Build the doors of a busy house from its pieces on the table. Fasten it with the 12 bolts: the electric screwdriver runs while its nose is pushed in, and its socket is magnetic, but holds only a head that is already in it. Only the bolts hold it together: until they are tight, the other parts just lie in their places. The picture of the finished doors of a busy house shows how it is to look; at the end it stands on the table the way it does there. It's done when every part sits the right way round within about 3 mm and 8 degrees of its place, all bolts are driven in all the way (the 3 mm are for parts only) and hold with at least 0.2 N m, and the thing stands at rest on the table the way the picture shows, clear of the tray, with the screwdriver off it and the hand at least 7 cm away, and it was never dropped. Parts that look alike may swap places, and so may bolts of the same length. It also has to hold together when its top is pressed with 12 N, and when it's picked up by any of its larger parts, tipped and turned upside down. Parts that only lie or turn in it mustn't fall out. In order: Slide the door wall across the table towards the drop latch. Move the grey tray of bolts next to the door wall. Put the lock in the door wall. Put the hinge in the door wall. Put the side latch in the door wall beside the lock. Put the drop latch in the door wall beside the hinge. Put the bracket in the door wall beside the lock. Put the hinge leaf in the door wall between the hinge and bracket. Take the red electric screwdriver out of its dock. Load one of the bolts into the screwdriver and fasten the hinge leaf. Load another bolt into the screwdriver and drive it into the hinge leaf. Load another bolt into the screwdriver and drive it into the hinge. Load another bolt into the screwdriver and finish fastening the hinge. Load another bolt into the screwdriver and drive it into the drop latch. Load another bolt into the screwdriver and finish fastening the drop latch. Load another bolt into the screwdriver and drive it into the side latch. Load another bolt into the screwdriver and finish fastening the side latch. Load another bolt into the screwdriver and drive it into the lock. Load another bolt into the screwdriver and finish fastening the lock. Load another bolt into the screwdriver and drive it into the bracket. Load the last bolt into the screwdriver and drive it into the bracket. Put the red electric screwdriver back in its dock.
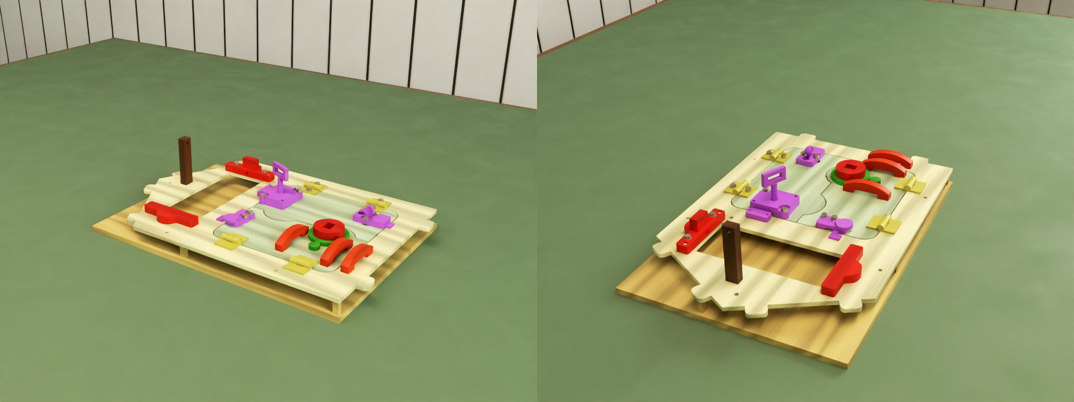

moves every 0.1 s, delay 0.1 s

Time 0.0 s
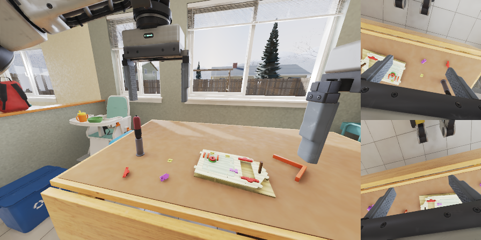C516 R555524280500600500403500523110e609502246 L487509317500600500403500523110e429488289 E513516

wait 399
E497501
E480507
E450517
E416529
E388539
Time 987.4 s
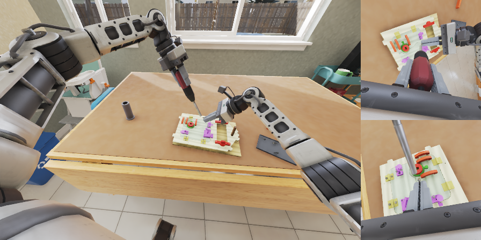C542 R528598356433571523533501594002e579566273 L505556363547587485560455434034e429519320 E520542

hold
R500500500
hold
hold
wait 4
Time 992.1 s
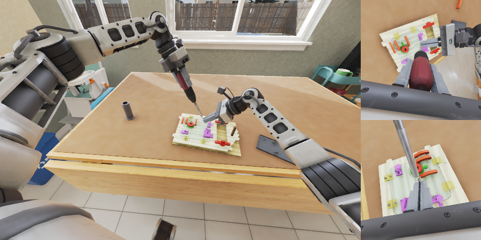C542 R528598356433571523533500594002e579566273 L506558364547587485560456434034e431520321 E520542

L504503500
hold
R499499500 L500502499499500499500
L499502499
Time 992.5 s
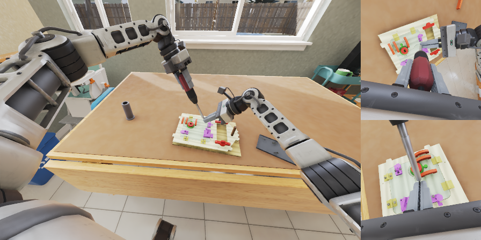C542 R528598356433571523533500594002e579566273 L508559364547587485561456434034e432520321 E520542

L498502500
L498501500
R499498500 L498502500500500500500
R499498500502500503500
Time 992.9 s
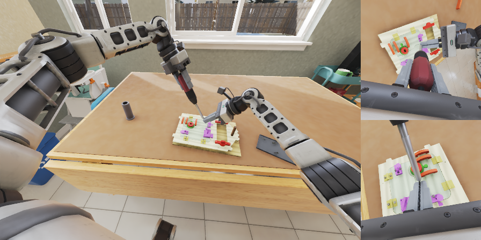C542 R528598356434571523533500594002e579566273 L507560364548586484560454434034e431521321 E520542

R499498500503500506500 L501500499
R499497500503500508500 L503500499
R498497500503500509500 L503500499
R498498501503500507500 L502501499
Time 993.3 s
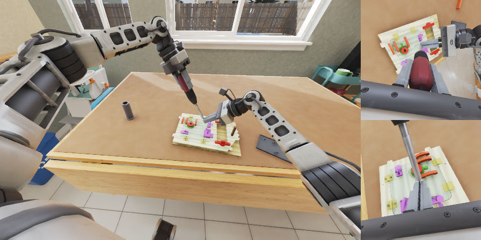C542 R528598356429566525533500594002e579568272 L507560364548586484560454434034e431521321 E520542

L503503499
L504505498
L505505498
L505504498
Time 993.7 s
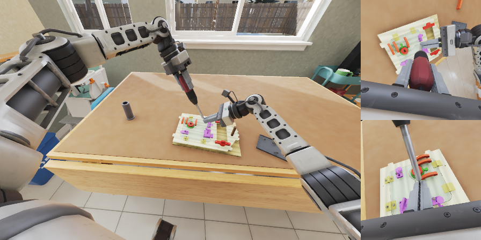C542 R528598356426562527534500594002e579570271 L508560364548586485560455434034e431521321 E520542

L504503498
L501502499
R497496500 L497498500
L497498500
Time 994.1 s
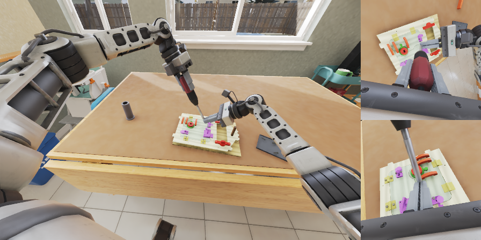C542 R528598356426562527534500594002e579570271 L509561363547587485561455434034e432521321 E520542

hold
hold
hold
hold
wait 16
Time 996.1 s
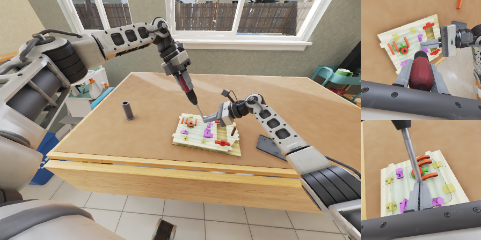C542 R528598356426561527534499594001e579570271 L508560363548586485560455434034e431521321 E520542

hold
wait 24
R499499500500500500515
R499499500500500500509
hold
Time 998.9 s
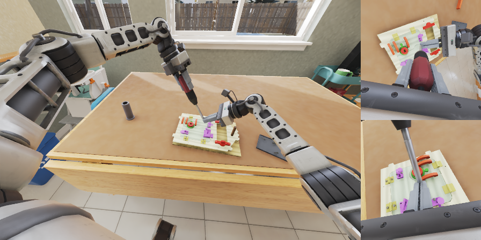C542 R527597357426561527533499594015e579569271 L508561363548587484560455434034e431521321 E520542

hold
R503501499500500500497 L499496500500500500500
R510495496 L496489502
R520488493499500499500 L494482502500500501500
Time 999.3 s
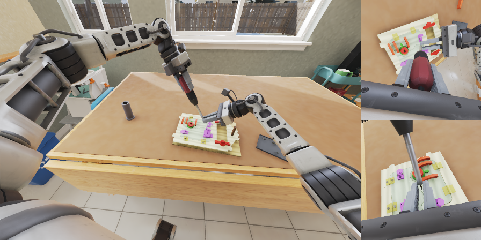C542 R527597356425561527533499594011e579569271 L508560363548586484560455434034e431521321 E520542

R530481491497501495495 L503483496503500508500
R534474490496501492504 L521487486505500513500
R539473488495501490500 L533493480506500516500
R542473488494502488500 L538498478506500517500
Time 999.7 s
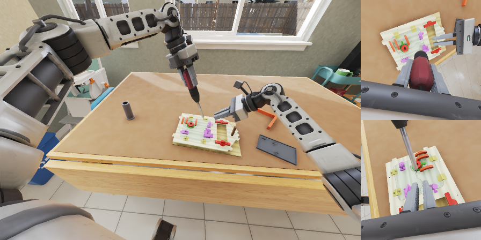C542 R541588352431568525534500594010e587566269 L513555360535593489566467432034e436516321 E520542

R545478488493502486500 L539499479506500517500e551480495
R548485487492502485500 L537499480506500516500
R550494487492502484500 L532503482506500514500
R551499487492502484500e511485497 L526510484505500512500
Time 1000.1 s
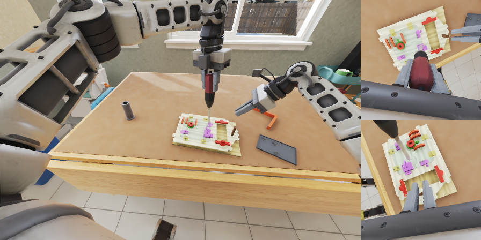C542 R561579347448583519538503592010e596555268 L529555351511599497571491430034e457508319 E520542

R551502487493503484500 L515515491503500507500
R552504487493503484500 L505516497
R550510486493502484500 L499510500
R547518487494502485500
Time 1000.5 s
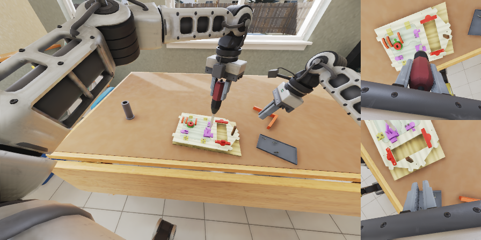C542 R583580341470595511542503591010e601548266 L534561348502600501571500430034e468508317 E520542

R543527488495503486500
R537534490495502488500
R531538492496502489500
R527536493497502490500
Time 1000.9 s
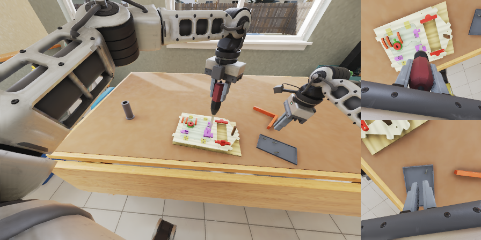C542 R601593336489599504546502589010e604548263 L534561348502600501571500430034e468509317 E520542

R522529494497501492500
R516520496498501495500
R508511498
R502504499500500499500
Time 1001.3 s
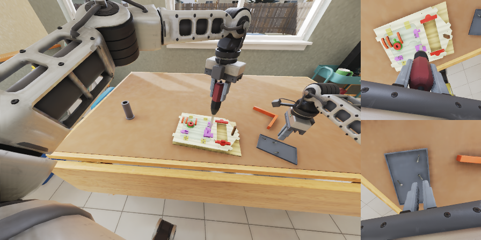C542 R610604334499600500548500588010e604551262 L534561348502600501571500430034e468509317 E520542

R500500500
hold
hold
hold
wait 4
